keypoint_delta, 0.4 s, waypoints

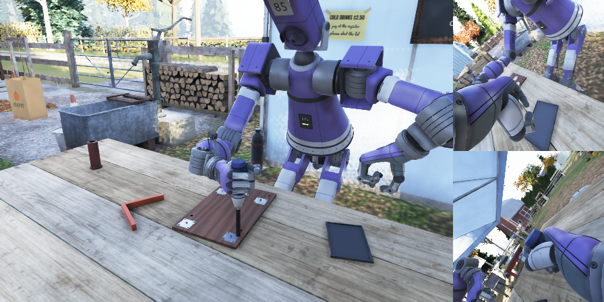R 91 315 664, 97 -3 -25, -25 0 -97, 0, tips 35 64 102, 20 37 68, 5 36 68, -9 33 62. L 351 345 652, 0 100 1, 57 1 -82, 4, tips 18 -33 107, 18 -61 108, 6 -43 74, -10 -40 66. Base. Camera 498, 0 35 94, 100 0 0

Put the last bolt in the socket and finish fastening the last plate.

R498507500499496500499496500t499501499i500507489m500507490r498511491 L500500499497500505502500497t500500500i500500500m500500500r500500500 B500500500
